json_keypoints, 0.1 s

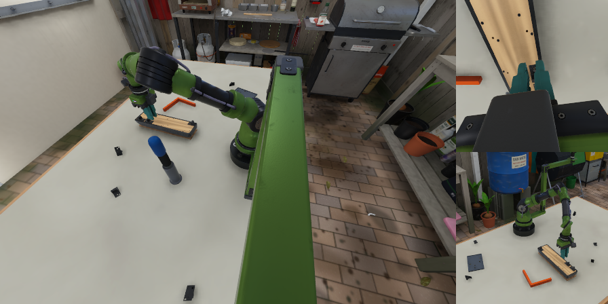R 472 -51 90, 5 -1 -100, 10 99 -1, 13. Camera -3 427 540, 14 -60 -78, -97 -23 0
{"arm": {"points": [466.1, -49.5, 209.4, 470.7, -67.2, 89.7, 474.1, -34.8, 89.5]}}

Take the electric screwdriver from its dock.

{"arm": {"points": [467.2, -49.2, 223.0, 471.9, -66.8, 103.3, 475.3, -34.5, 103.1]}}
